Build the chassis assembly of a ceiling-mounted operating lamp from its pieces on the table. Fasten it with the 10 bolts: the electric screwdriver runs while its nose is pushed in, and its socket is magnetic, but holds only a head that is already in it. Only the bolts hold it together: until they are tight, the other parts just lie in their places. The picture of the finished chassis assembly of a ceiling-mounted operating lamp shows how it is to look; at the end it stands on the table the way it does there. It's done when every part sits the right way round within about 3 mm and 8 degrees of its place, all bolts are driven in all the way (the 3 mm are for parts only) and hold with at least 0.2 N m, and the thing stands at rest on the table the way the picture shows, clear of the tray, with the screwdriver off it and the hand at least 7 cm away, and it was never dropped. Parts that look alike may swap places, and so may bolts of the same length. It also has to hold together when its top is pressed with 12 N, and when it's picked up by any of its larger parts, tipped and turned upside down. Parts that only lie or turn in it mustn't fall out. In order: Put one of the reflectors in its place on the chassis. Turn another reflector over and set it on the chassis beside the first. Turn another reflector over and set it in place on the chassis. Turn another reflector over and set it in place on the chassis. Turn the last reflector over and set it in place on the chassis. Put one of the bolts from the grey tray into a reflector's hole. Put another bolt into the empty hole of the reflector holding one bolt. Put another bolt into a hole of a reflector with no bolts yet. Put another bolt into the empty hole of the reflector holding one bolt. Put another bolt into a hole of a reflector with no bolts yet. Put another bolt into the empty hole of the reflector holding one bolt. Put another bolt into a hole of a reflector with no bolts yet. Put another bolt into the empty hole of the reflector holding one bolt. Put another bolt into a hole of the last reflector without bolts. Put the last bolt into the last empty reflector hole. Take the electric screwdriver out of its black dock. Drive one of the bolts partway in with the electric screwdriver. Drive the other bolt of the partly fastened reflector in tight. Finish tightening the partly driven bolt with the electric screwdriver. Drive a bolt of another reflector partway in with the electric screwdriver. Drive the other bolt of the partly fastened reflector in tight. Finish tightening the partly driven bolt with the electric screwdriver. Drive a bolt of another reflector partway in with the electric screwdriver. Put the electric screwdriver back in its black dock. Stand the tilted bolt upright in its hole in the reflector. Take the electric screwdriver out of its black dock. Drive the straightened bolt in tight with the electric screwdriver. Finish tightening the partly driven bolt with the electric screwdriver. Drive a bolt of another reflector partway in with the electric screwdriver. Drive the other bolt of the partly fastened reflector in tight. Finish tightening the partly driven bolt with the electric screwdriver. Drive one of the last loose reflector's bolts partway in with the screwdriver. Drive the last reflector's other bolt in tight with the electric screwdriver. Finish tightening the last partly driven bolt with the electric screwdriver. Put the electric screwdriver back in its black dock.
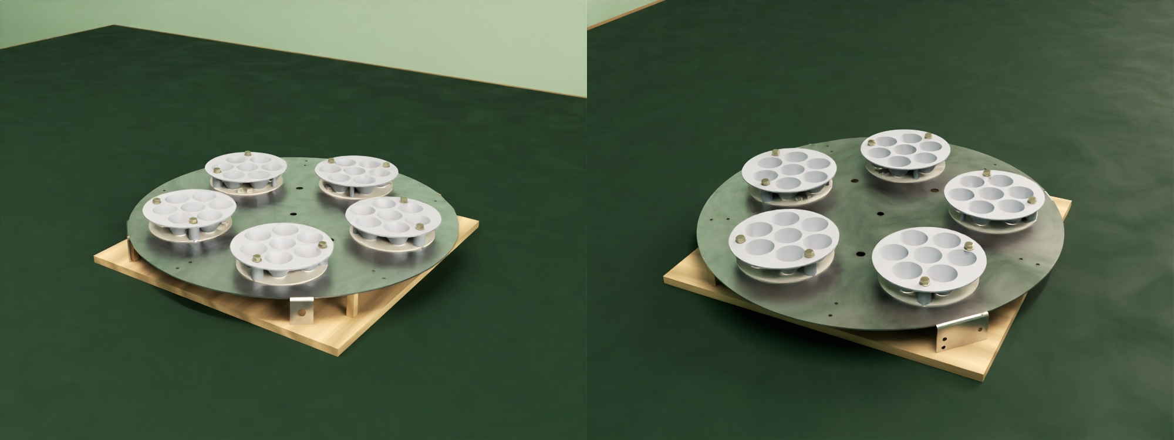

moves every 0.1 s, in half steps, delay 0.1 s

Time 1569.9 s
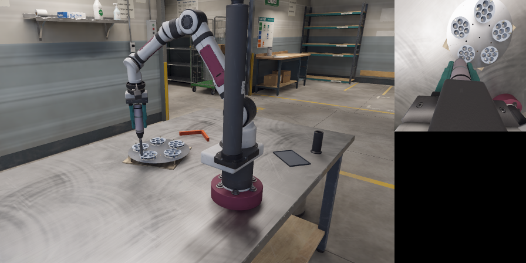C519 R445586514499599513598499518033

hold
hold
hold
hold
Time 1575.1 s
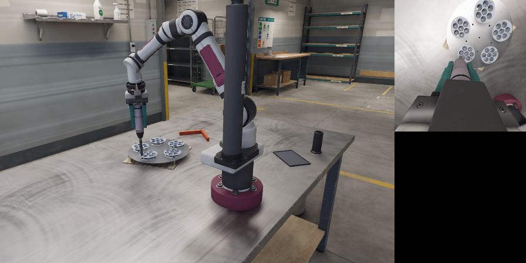C519 R445586514499599513598499518033

hold
hold
hold
hold
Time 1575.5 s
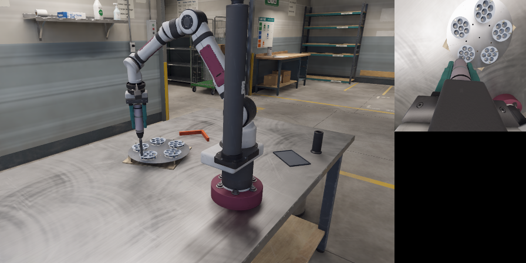C519 R445586514499599513598499518033

hold
hold
hold
hold
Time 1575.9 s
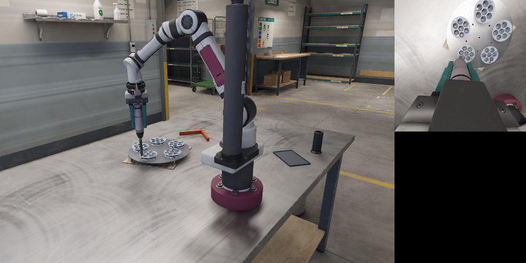C519 R445586514499599513598499518033

hold
hold
hold
hold
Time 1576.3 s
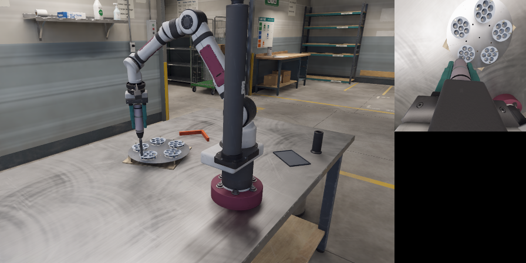C519 R445586514499599513598499518033

hold
hold
hold
hold
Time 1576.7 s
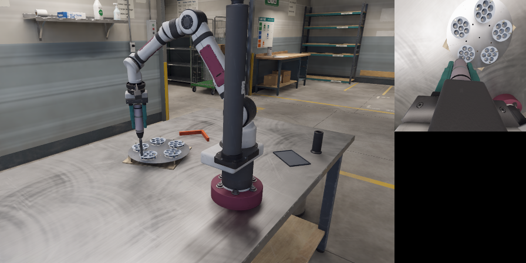C519 R445586514499599513598499518033

hold
hold
hold
hold
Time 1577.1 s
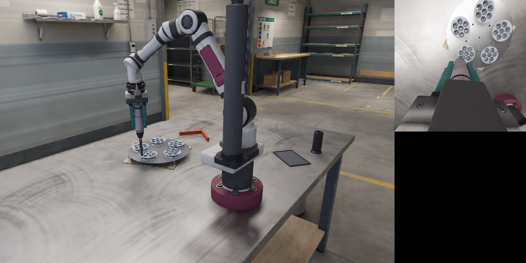C519 R445586514499599513598499518033

hold
hold
hold
hold
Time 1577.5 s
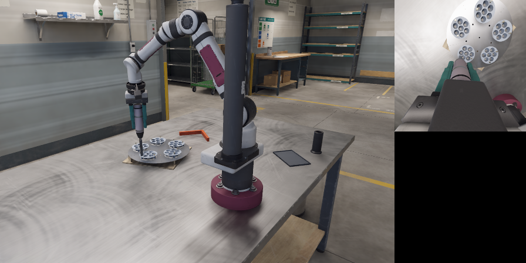C519 R445586514499599513598499518033

R500504498
R497502494504500499500
R493500489506500497500
R492500485511500495500
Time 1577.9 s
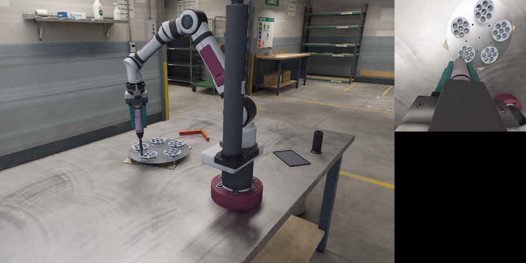C519 R445586514499599515598498518033

R492502483513500496500
R493504481513500496500
R492504483511500493500
R490504483511500493500
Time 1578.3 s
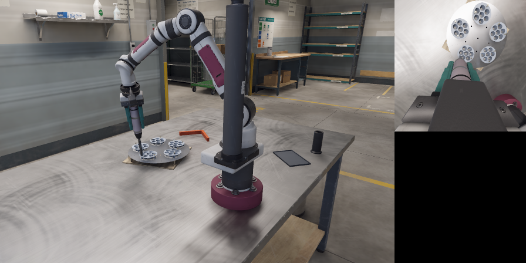C519 R443586510504597525598492517033

R493506481511500493500
R493506481511498495500
R492506483511498495500
R492506483511500495500
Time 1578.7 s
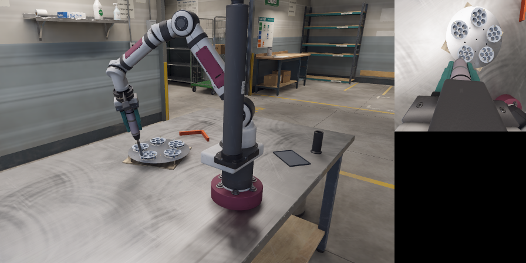C519 R442586507509593536597484516033

R492508485511500495500
R494506487508500497500
R495504491504500499500
R499498496
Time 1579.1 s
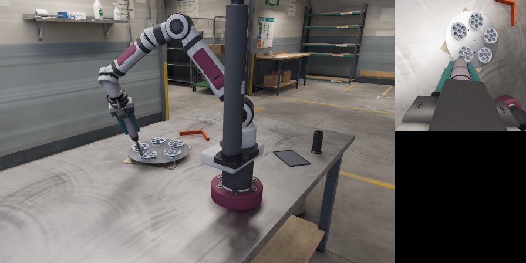C519 R440587504513588546597478514033

R500494498
R500488500
R500484500
R500484502
